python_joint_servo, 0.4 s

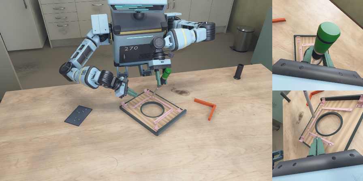R joints 81 44 -52 106 97 -67 159, 499 -99 94, 0 75 -66, 93 -25 -28, 2. L joints 136 20 -96 106 -114 83 -73, 572 39 212, 60 1 -80, 26 -95 19, 31. Torso joints 347. Base. Camera 1480 -264 876, -79 14 -60, 18 98 -1
right.servo_j([1.420, 0.765, -0.909, 1.851, 1.695, -1.165, 2.773])
right.gripper.move(0.002)
left.servo_j([2.366, 0.357, -1.673, 1.849, -1.995, 1.452, -1.278])
left.gripper.move(0.031)
torso.move(0.347)
base.move(0.000, 0.000, 0.000)

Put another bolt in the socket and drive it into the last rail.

right.servo_j([1.414, 0.756, -0.923, 1.848, 1.688, -1.150, 2.782])
right.gripper.move(0.000)
left.servo_j([2.343, 0.179, -1.590, 1.584, -1.783, 1.563, -1.146])
left.gripper.move(0.000)
torso.move(0.349)
